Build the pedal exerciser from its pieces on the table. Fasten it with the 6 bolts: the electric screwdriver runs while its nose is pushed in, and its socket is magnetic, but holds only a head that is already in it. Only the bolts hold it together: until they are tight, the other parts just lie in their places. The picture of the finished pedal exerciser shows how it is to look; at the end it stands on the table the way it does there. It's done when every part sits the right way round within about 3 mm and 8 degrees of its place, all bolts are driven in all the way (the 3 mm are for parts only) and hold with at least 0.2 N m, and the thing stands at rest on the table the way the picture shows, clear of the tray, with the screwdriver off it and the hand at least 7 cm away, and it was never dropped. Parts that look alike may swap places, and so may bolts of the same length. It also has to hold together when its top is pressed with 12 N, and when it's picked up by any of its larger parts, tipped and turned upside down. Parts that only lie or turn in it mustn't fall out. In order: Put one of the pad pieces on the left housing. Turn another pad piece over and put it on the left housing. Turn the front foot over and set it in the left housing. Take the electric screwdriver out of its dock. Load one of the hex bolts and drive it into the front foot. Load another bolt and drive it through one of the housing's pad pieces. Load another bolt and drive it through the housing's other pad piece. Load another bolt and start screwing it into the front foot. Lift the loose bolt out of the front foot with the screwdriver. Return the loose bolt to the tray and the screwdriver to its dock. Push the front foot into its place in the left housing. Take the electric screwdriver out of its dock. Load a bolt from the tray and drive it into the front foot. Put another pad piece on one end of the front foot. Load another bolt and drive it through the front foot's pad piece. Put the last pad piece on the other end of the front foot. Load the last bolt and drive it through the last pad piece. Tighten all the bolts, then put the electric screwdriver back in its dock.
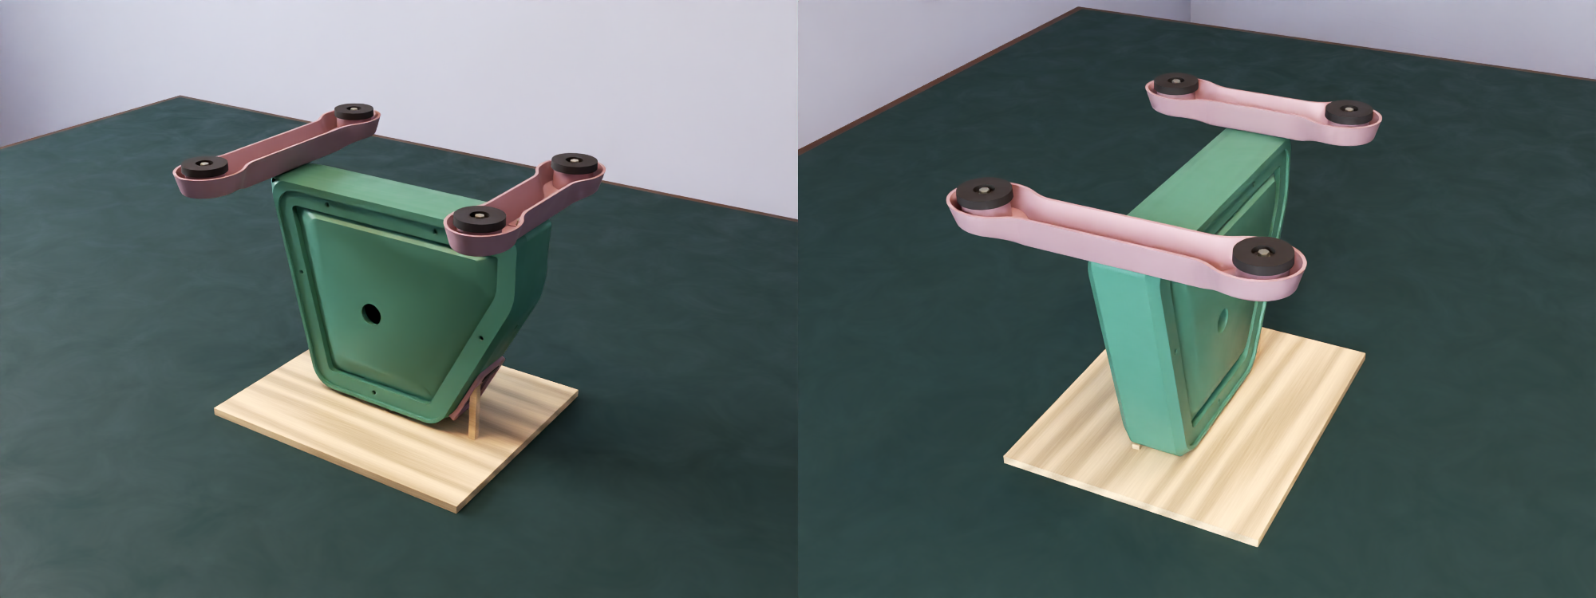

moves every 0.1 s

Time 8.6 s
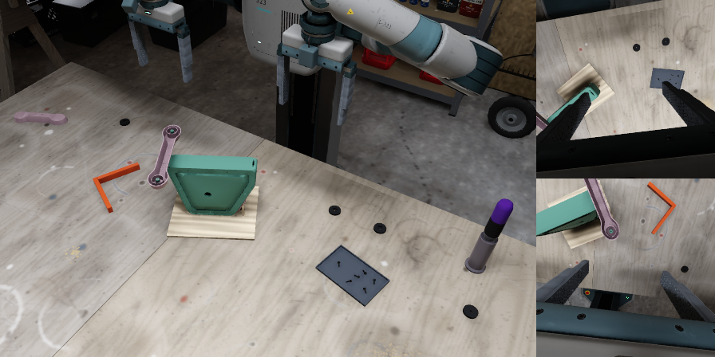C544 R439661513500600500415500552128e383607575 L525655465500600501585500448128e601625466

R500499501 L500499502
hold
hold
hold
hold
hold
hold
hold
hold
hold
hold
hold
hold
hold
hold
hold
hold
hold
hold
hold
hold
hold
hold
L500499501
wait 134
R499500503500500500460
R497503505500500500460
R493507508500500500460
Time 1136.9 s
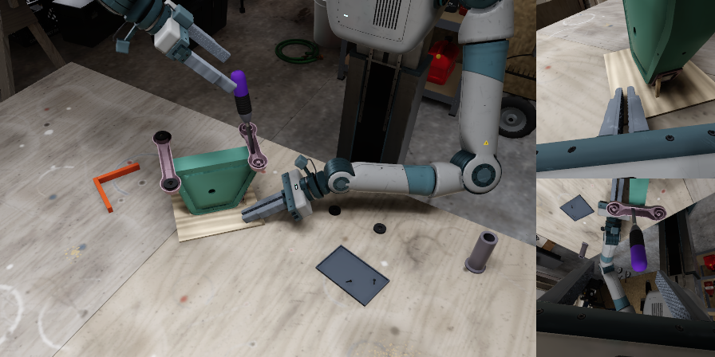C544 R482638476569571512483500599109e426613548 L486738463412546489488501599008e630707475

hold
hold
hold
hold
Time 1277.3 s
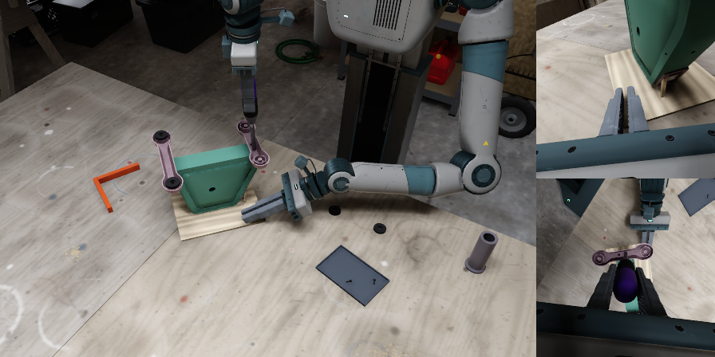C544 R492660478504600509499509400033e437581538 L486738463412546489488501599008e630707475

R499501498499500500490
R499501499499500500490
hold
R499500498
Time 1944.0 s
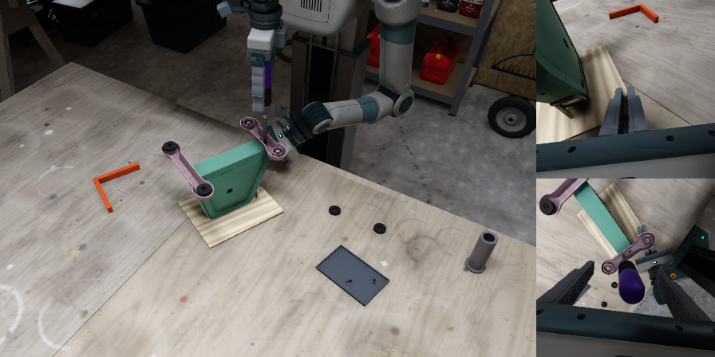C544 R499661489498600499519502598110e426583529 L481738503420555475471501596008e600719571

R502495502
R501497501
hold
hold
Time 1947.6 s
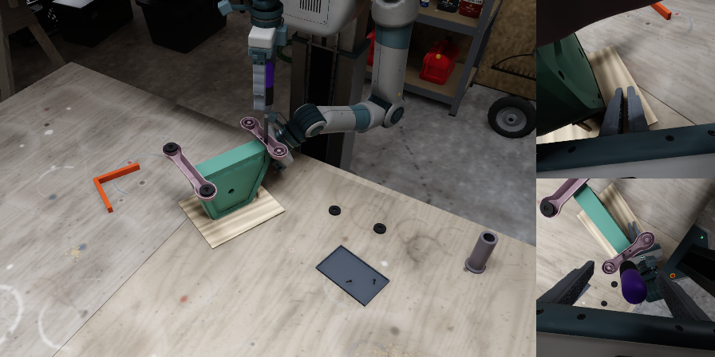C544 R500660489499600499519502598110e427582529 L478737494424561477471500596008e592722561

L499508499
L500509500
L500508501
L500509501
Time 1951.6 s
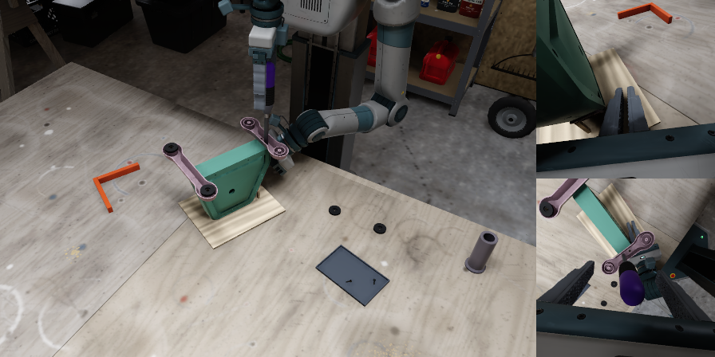C544 R500660489498600499519502598110e427582529 L477738494421556475471501596008e594721562

hold
hold
hold
hold
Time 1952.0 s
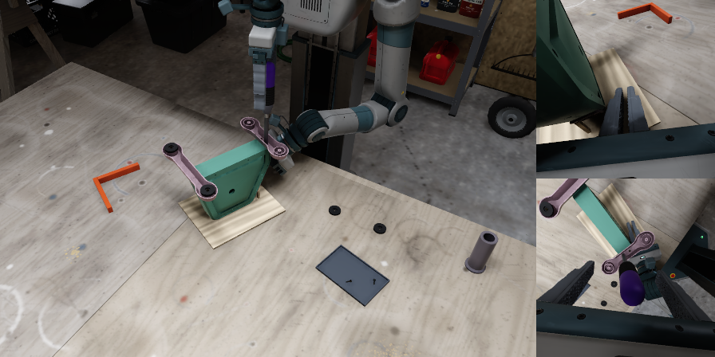C544 R500660489498600499519502598110e427582529 L477738494421556475471501596008e594721562

hold
hold
hold
hold
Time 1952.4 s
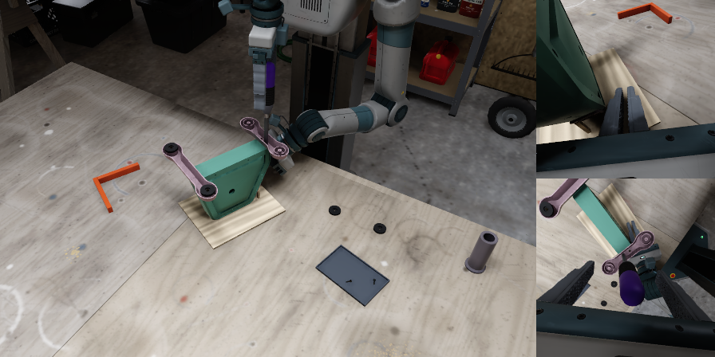C544 R500660489498600499519502598110e427582529 L477738494421556475471501596008e594721562

hold
hold
hold
hold
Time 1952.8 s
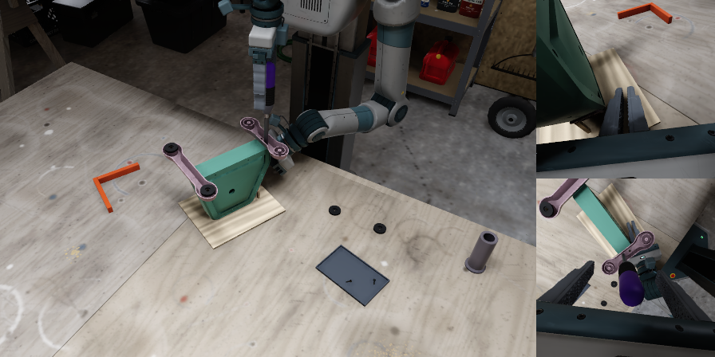C544 R500660489498600499519502598110e427582529 L477738494421556475471501596008e594721562

hold
hold
hold
hold
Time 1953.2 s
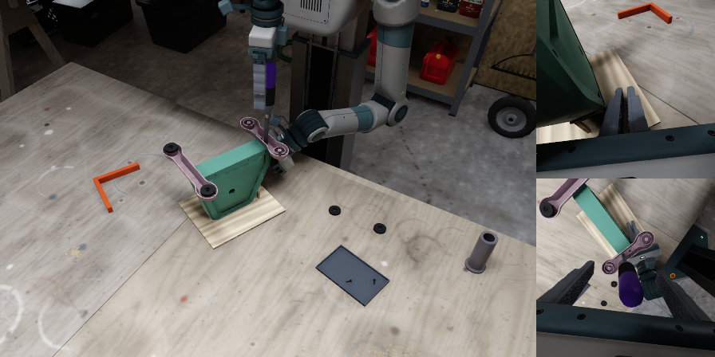C544 R500660489498600499519502598110e427582529 L477738494421556475471501596008e594721562

hold
hold
hold
hold
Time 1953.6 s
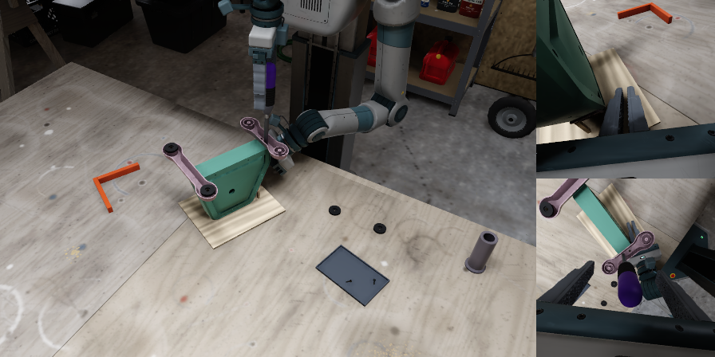C544 R500660489498600499519502598110e427582529 L477738494421556475471501596008e594721562

hold
hold
hold
hold
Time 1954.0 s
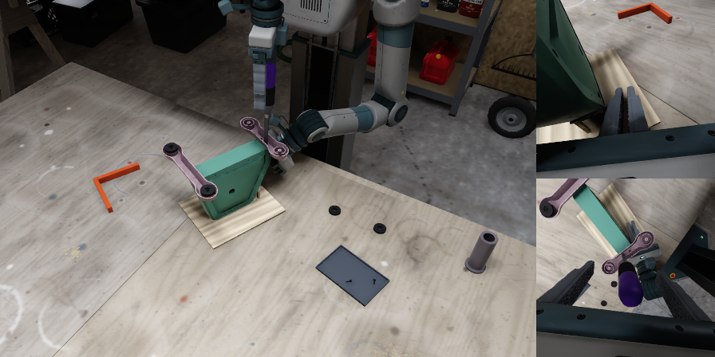C544 R500660489498600499519502598110e427582529 L477738494421556475471501596008e594721562

hold
hold
hold
hold
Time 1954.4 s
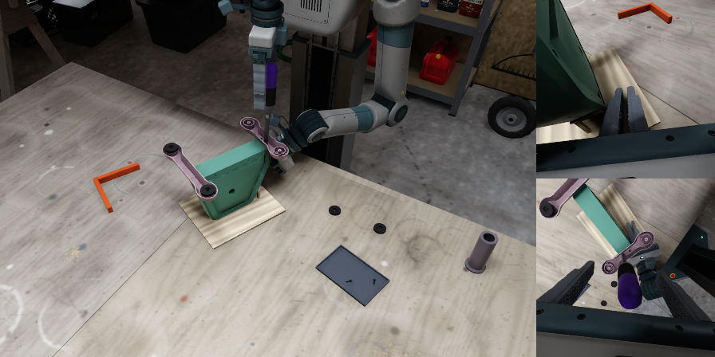C544 R500660489498600499519502598110e427582529 L477738494421556475471501596008e594721562

hold
hold
hold
hold
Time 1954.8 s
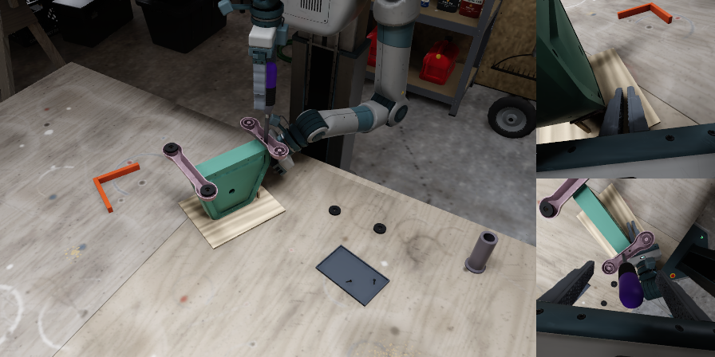C544 R500660489498600499519502598110e427582529 L477738494421556475471501596008e594721562

hold
hold
hold
hold
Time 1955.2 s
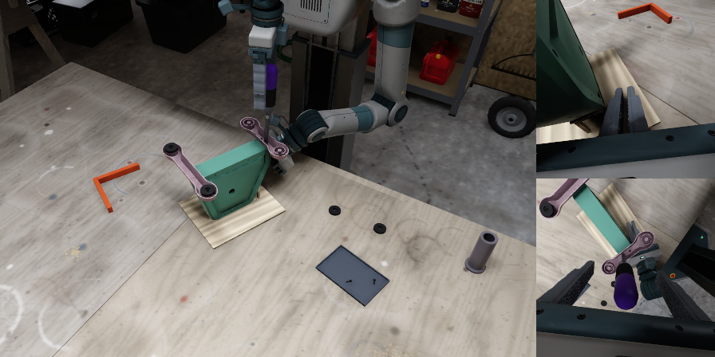C544 R500660489498600499519502598110e427582529 L477738494421556475471501596008e594721562

hold
hold
hold
hold
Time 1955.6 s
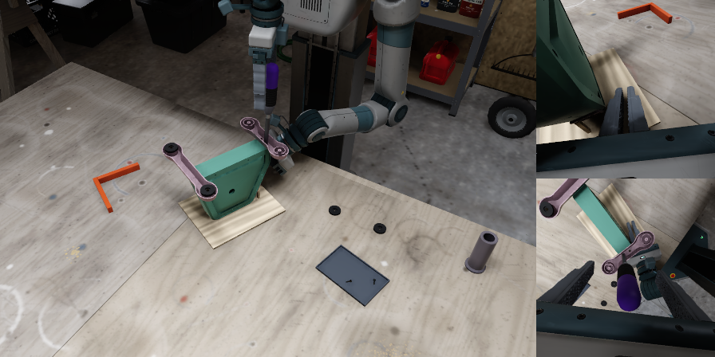C544 R500660489498600499519502598110e427582529 L477738494421556475471501596008e594721562

hold
hold
R500500500500501500490
R500500500500505500500e502495500
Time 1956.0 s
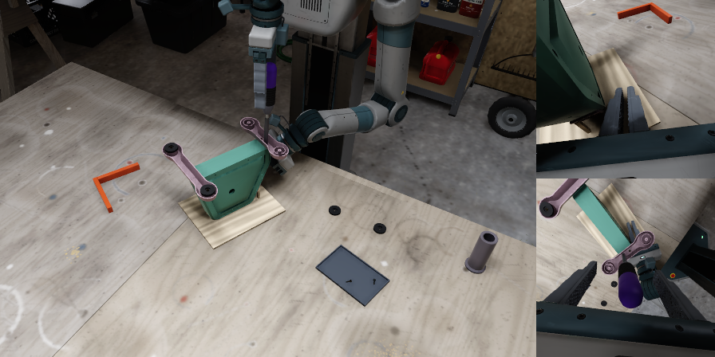C544 R500660489498600499519502598100e427582529 L477738494421556475471501596008e594721562

R501500500500511500500
R501500501499519500500
R501501501499527500500
R500500501498535500500
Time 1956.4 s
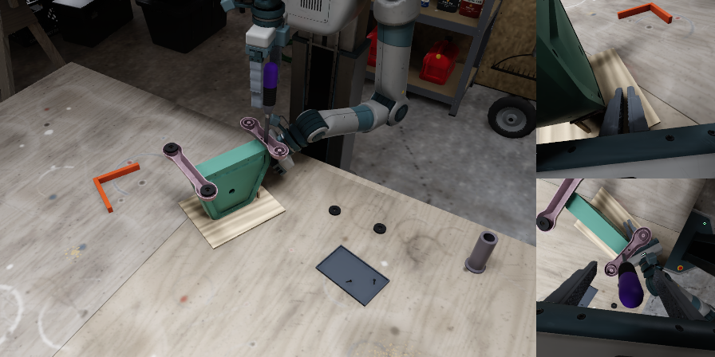C544 R501660489498600498539503592100e428580530 L477738494421556475471501596008e594721562

R500500501498541499500
R500499501497544499500
R501500502497545499500
R502499501497545499500e506482505
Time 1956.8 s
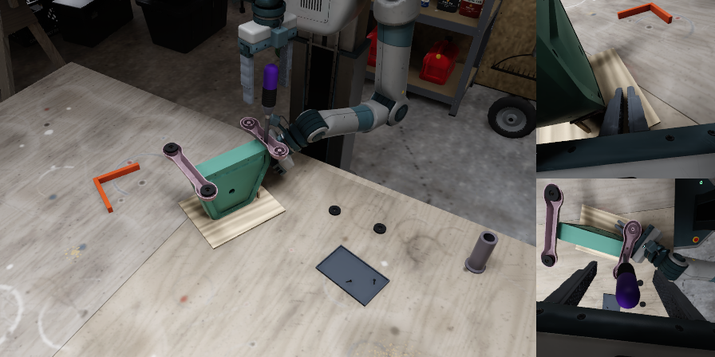C544 R501660490498600496576504564100e429576531 L477738494421556475471501596008e594721562

R502500501497545498500
R502500501497545498500
R501500502497544498500
R501501502498541498500
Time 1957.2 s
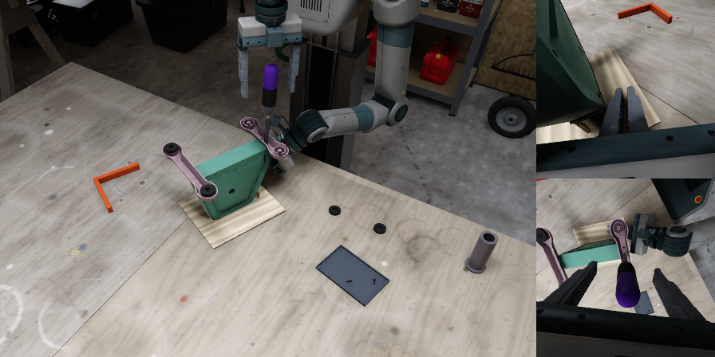C544 R502660490497600494596504527100e431571532 L477738494421556475471501596008e594721562

R500500501498535498500
R501500500498527498500
R500500500499518499500
R500500500499510499500
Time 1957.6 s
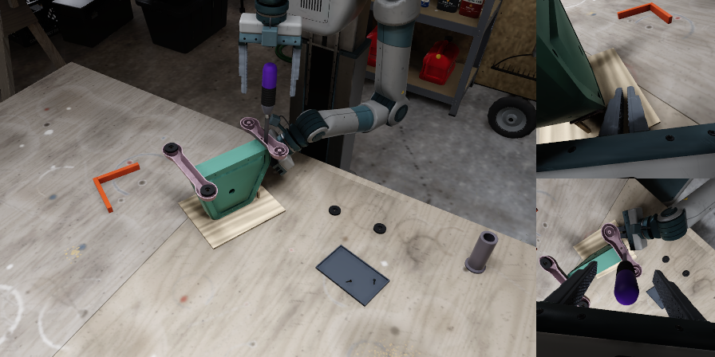C544 R502660490497600493600502493100e432568533 L477738494421556475471501596008e594721562

hold
hold
hold
hold
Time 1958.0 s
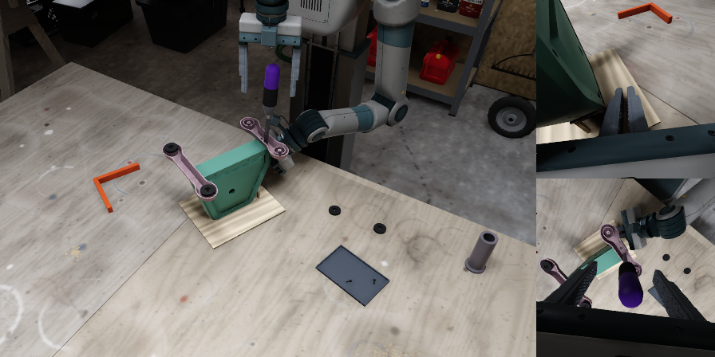C544 R502660490497600493599502490100e432568533 L477738494421556475471501596008e594721562

hold
hold
R499500500500501500500
R499500499500504500500
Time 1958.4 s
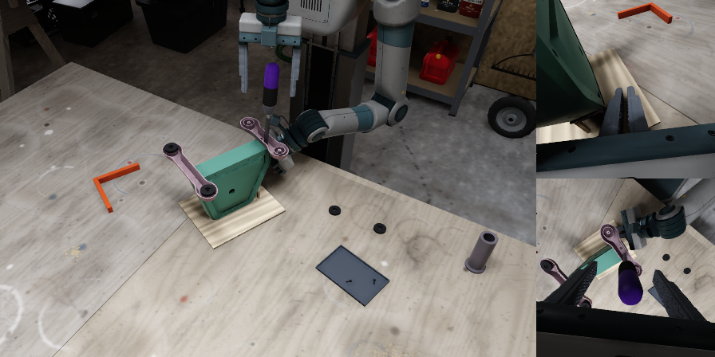C544 R502660490497600493599502489100e432568533 L477738494421556475471501596008e594721562

R499500499500510499500
R499500499500518499500
R499500500499527498500e506489503
R499500500499535498500
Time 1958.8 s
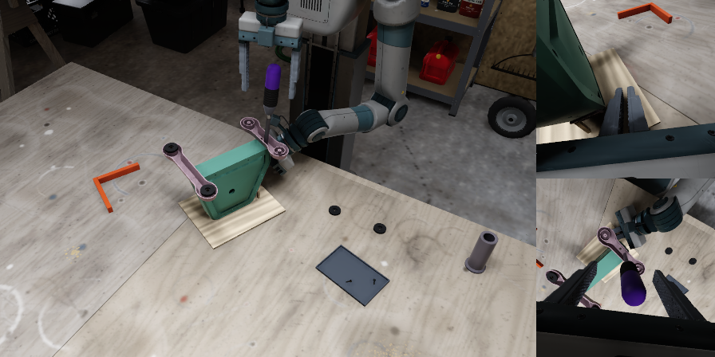C544 R502660490497600493595501470100e433567533 L477738494421556475471501596008e594721562

R499500500499540497500
R500500500499543497500
R500500500499544497500
R500500500499544497500
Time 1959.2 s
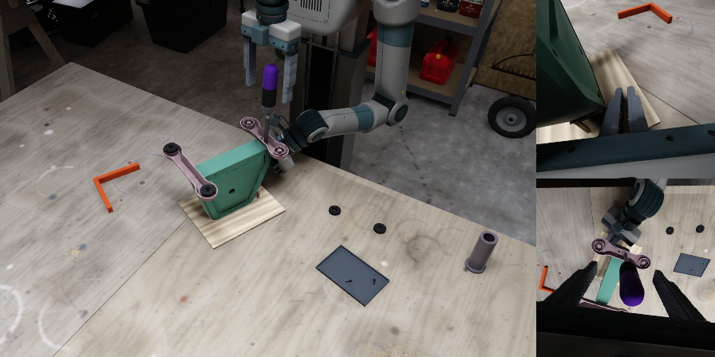C544 R502660490497600493576498435100e436562534 L477738494421556475471501596008e594721562

R499499500499544497500
R499500500499544497500
R499500500499543497500
R499500500499539497500
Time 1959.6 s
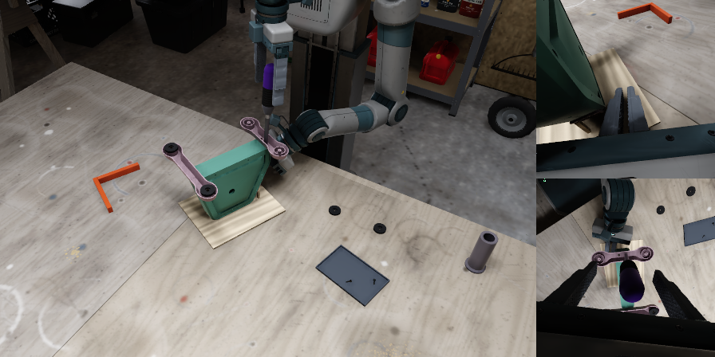C544 R502660490497600493532494405100e439558536 L477738494421556475471501596008e594721562

R499500500499534497500
R499500500499526498500
R498500500499517499500
R499500499500509499500
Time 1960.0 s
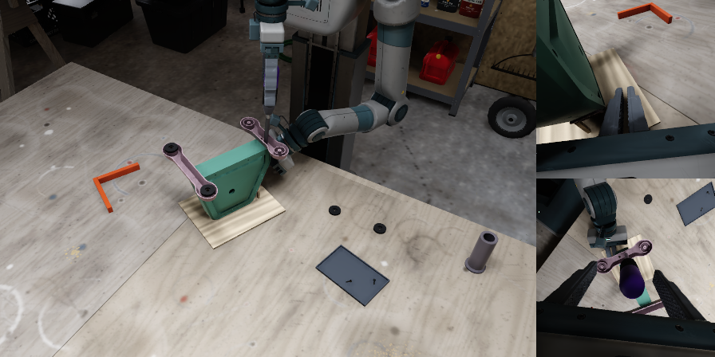C544 R502660490497600493504493400100e441554537 L477738494421556475471501596008e594721562

hold
hold
hold
R499500500
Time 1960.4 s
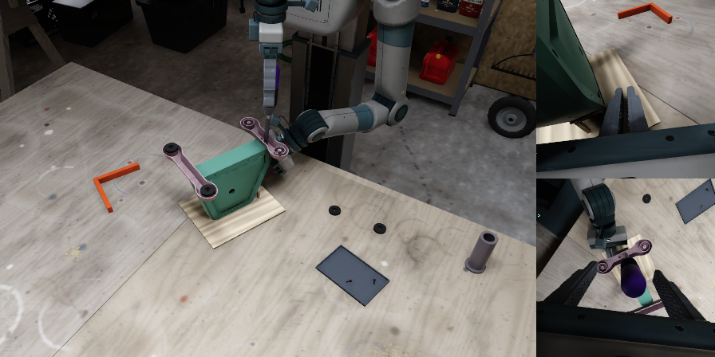C544 R502660490498600493502493400100e441554537 L477738494421556475471501596008e594721562

hold
hold
hold
hold
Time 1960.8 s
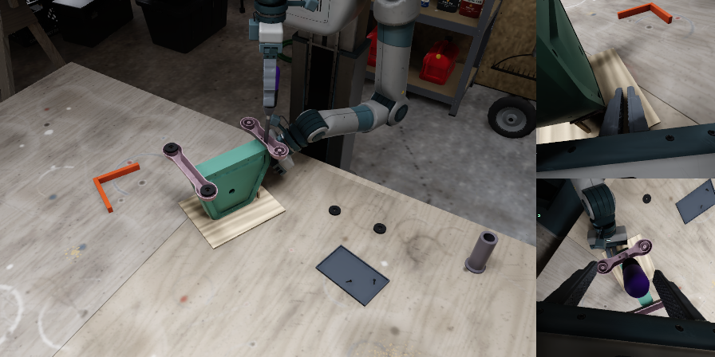C544 R502660490498600493502493400100e441554537 L477738494421556475471501596008e594721562

hold
hold
hold
hold
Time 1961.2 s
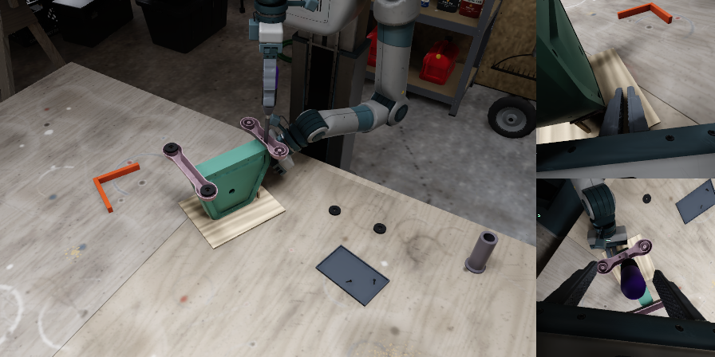C544 R502660490498600493502493400100e441554537 L477738494421556475471501596008e594721562

hold
hold
hold
hold
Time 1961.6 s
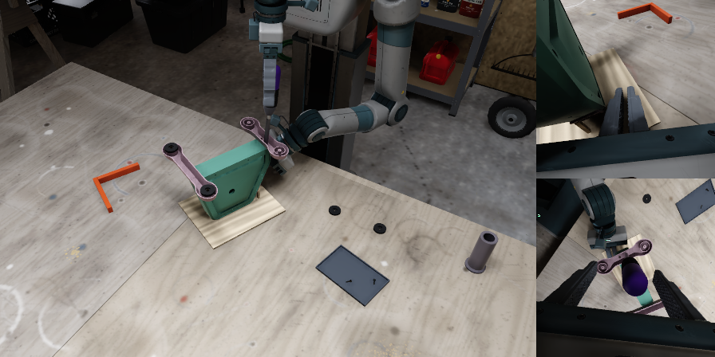C544 R502660490498600493502493400100e441554537 L477738494421556475471501596008e594721562

hold
hold
hold
hold
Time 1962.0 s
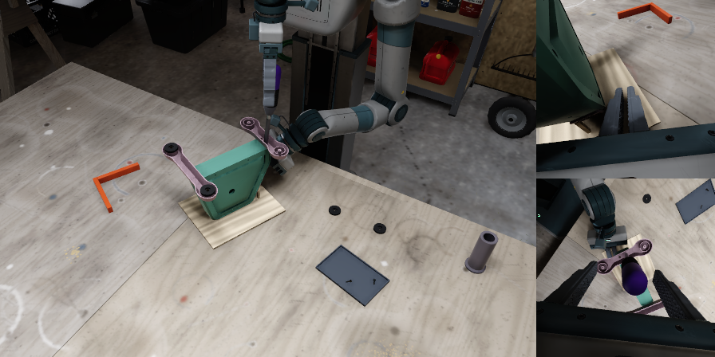C544 R502660490498600493502493400100e441554537 L477738494421556475471501596008e594721562

hold
hold
hold
hold
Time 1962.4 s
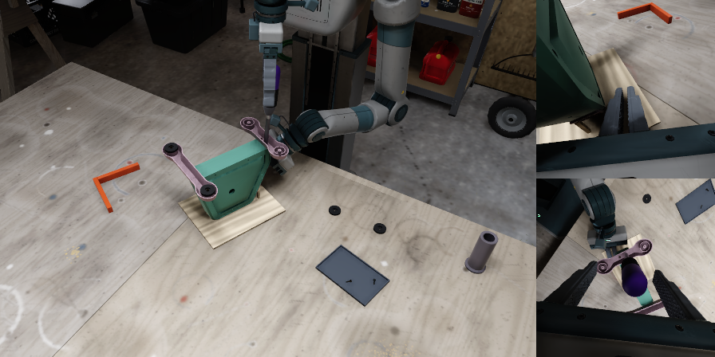C544 R502660490498600493502493400100e441554537 L477738494421556475471501596008e594721562

hold
hold
hold
hold
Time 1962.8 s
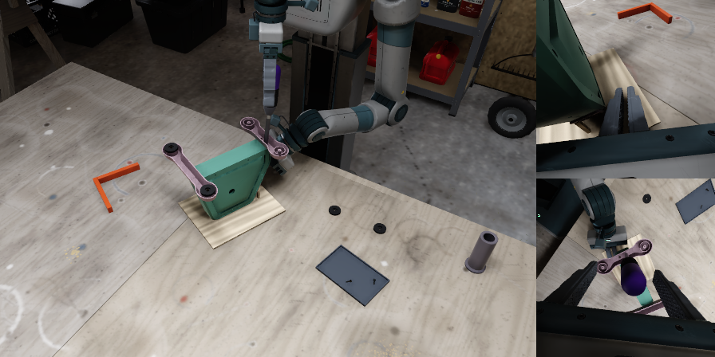C544 R502660490498600493502493400100e441554537 L477738494421556475471501596008e594721562

hold
hold
hold
hold
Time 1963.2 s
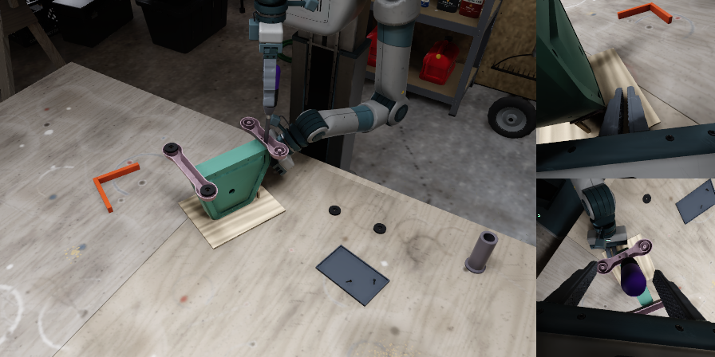C544 R502660490498600493502493400100e441554537 L477738494421556475471501596008e594721562

hold
hold
hold
hold
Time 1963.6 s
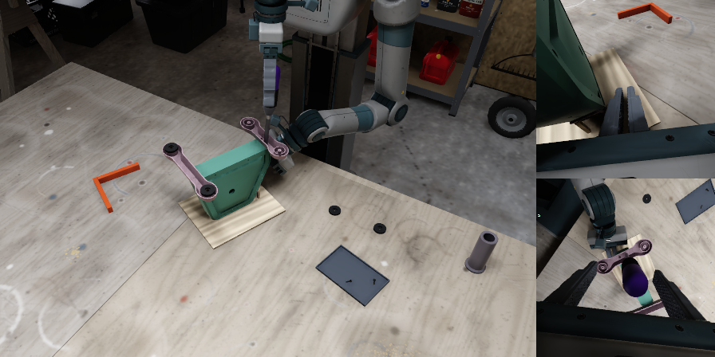C544 R502660490498600493502493400100e441554537 L477738494421556475471501596008e594721562

hold
hold
hold
hold
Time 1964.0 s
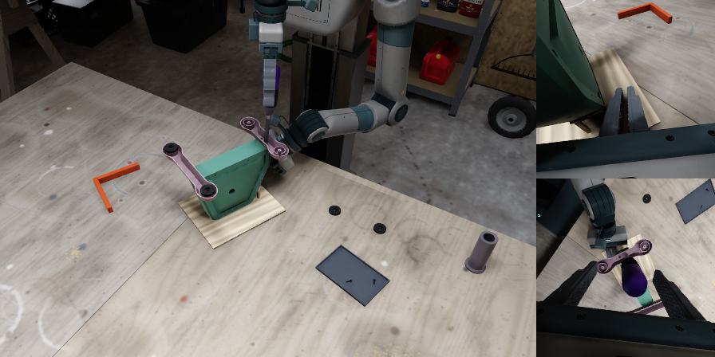C544 R502660490498600493502493400100e441554537 L477738494421556475471501596008e594721562

hold
hold
hold
hold
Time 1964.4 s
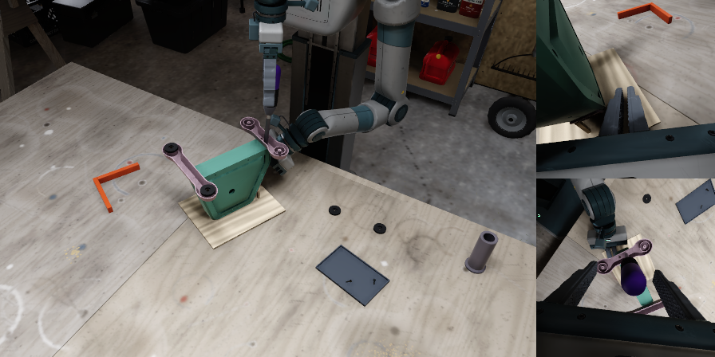C544 R502660490498600493502493400100e441554537 L477738494421556475471501596008e594721562

hold
hold
hold
hold
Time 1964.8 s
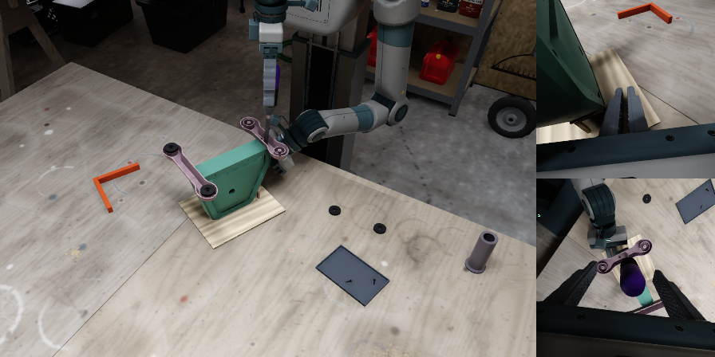C544 R502660490498600493502493400100e441554537 L477738494421556475471501596008e594721562

hold
hold
hold
hold
